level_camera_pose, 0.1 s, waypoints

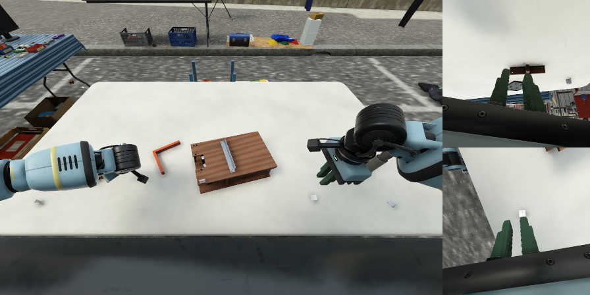R 301 421 218, 1 100 0, -1 0 100, 14. L -409 538 308, -63 74 22, -52 -19 -83, 22. Base. Camera 603, 0 78 62, 100 0 0
R575605304501600500499500600014 L398634327437574522448481417022 B500500500

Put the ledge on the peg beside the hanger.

L385639325433571524466500406022
